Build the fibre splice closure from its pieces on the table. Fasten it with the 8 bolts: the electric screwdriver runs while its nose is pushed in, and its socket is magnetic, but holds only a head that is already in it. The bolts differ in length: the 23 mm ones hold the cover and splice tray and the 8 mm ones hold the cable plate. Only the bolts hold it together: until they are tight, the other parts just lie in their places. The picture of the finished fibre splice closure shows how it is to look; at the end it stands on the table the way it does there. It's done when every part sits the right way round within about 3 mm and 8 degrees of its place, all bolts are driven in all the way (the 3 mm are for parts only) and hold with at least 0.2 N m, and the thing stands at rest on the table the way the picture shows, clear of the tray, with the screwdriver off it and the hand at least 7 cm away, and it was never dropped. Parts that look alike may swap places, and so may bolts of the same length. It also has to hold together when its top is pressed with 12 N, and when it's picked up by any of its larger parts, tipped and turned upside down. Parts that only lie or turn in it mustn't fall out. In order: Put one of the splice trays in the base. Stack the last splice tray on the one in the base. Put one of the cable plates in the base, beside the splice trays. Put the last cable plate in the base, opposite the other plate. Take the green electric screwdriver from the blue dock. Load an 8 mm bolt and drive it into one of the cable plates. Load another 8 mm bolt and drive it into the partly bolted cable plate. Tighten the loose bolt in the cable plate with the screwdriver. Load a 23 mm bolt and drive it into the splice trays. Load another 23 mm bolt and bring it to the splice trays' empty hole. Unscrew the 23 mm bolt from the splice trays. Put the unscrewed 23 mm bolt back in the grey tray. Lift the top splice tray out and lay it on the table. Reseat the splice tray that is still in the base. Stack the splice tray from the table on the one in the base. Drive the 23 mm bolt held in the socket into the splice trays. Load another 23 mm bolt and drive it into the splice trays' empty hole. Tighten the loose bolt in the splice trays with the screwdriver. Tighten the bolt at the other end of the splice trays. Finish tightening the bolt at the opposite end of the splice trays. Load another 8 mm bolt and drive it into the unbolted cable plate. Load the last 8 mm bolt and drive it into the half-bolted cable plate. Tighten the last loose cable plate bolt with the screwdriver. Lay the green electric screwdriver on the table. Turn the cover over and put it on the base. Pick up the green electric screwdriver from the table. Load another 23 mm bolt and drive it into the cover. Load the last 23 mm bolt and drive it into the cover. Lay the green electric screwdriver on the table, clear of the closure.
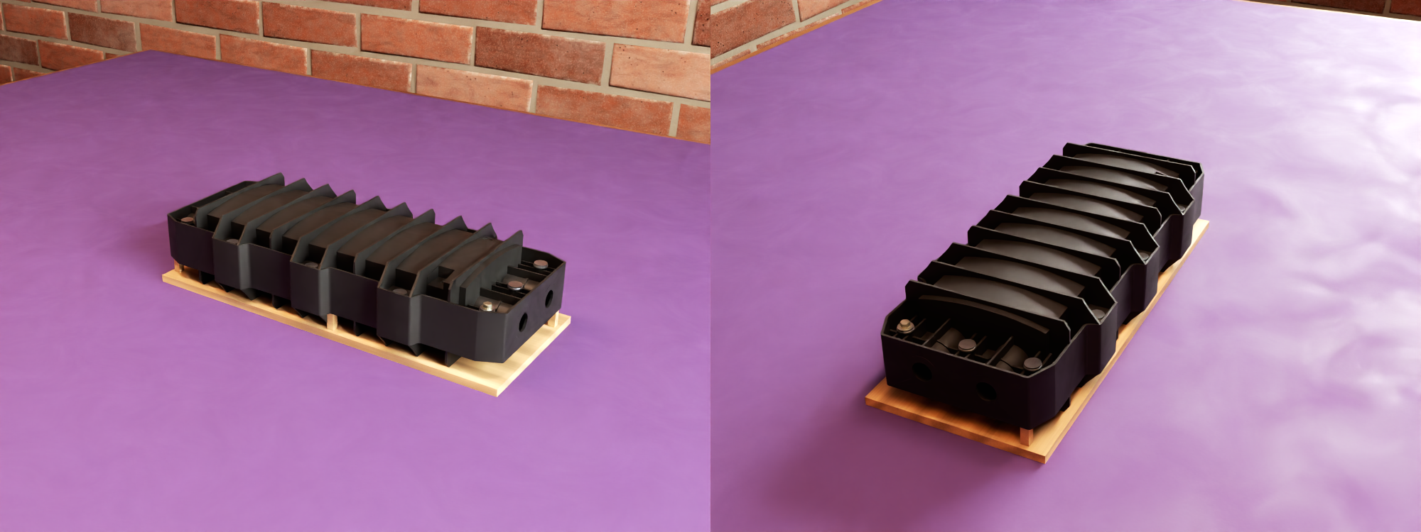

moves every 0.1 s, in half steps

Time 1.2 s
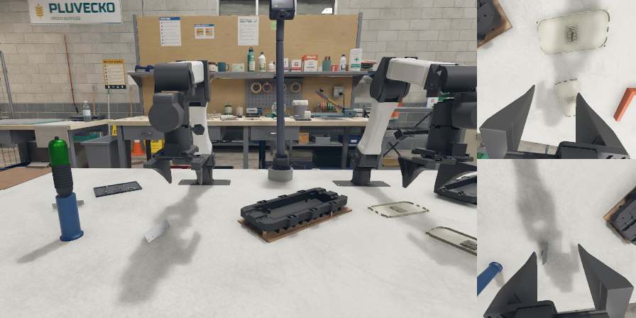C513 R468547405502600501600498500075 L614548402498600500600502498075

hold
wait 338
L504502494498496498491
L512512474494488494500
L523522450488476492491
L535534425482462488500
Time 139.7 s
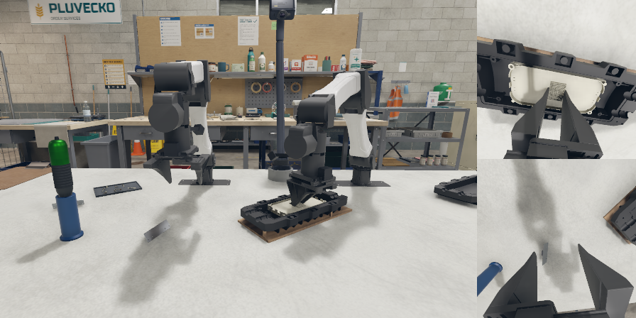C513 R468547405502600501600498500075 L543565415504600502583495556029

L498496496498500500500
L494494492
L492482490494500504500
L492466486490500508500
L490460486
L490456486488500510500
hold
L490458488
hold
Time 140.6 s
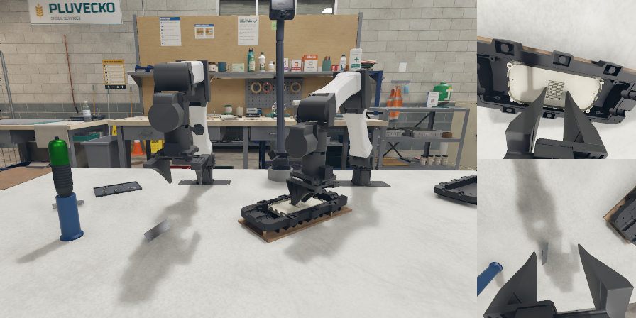C513 R468547405502600501600498500075 L544564415504600502583495556036

hold
hold
hold
hold
hold
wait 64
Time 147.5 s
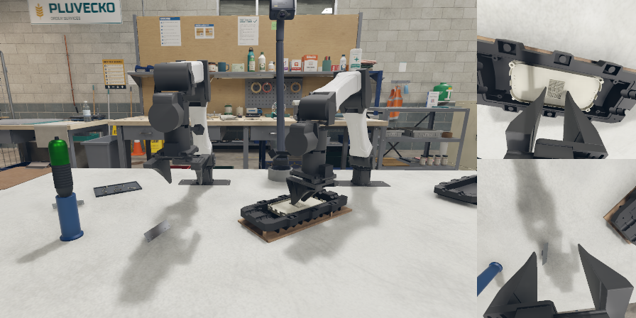C513 R468547405502600501600498500075 L544563415504600501583496556036

R500500500500500500480
R502506486498500492500 L494464494492500506500
R507514466492502478476 L496460500494498504500
R505526442489506462500 L500464506500498500500
R493538420483514448480 L504474510506498494500
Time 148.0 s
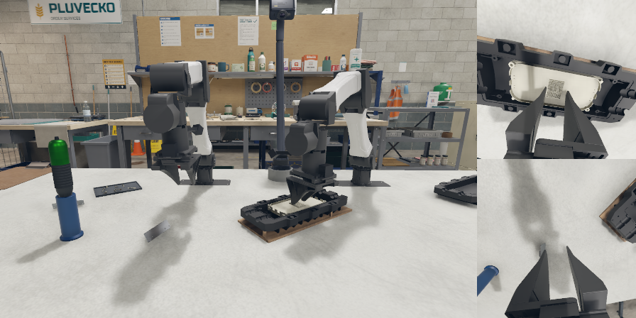C513 R468547403509600500600491497025 L544563415504600502583495556036

R470550397479520438500 L504472510508498492500
R448556387473526432500 L502466506
R428556387469528433500 L500472504506498494500
R414556396465528439500 L500480502504498494500
R415552416469526451500 L500492502504498496500
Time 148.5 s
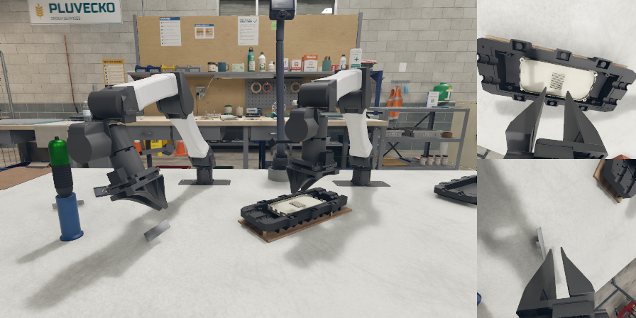C513 R456557390538592487590460482016 L543556414504600502583496556036

R425548437473520463503 L498502502
R447546459482514476500
R468544481492508484495
R486538494498502490500
hold
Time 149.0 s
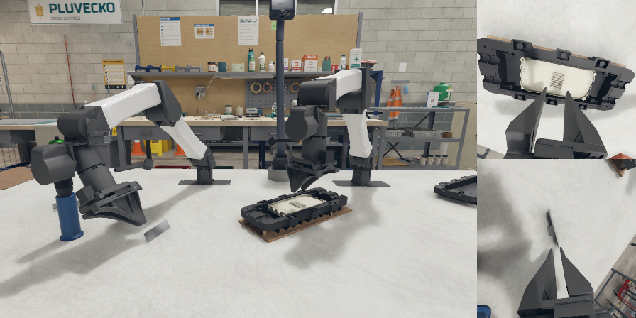C513 R445565385549584476580446474014 L543555414504600502583495556036

hold
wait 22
R502510488496500502500
R502496476490502508500
R507496470488504512500
R515504468
